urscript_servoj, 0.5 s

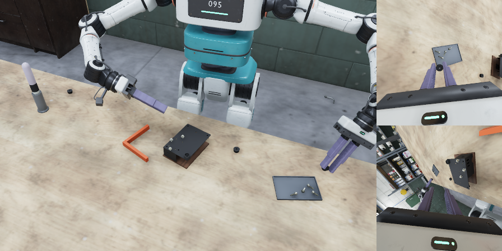R joints 57 53 -64 91 -47 59 53, 484 -91 199, 0 91 -41, -64 -31 -71, 36. L joints 18 84 -36 84 -62 49 -7, 472 483 75, 43 -38 -82, 11 -88 47, 23. Torso joints 357. Base. Camera 1271 244 918, -70 -22 -68, -29 96 -1
servoj([0.9930, 0.9207, -1.1218, 1.5836, -0.8158, 1.0279, 0.9266]) # right
rq_move(183) # right
servoj([0.3083, 1.4653, -0.6306, 1.4650, -1.0821, 0.8635, -0.1174]) # left
rq_move(210) # left
set_torso([0.357])
set_base([0.000, 0.000, 0.0000])

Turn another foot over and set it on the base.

servoj([0.4190, 1.4075, -0.6531, 1.6653, -1.1285, 0.9670, 0.7018]) # left
rq_move(254) # left
set_base([0.000, 0.000, 0.0004])
